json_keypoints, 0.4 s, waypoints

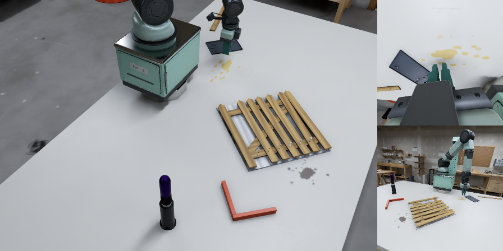R 144 271 68, -7 7 -99, 21 -97 -9, 11. Camera 680 -920 958, -36 59 -72, 85 52 0
{"arm": {"points": [152.2, 262.6, 187.7, 140.7, 286.4, 69.6, 147.0, 256.4, 67.0]}}

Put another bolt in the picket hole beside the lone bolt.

{"arm": {"points": [47.2, 357.2, 167.4, 34.5, 382.9, 49.8, 40.8, 352.9, 46.6]}}
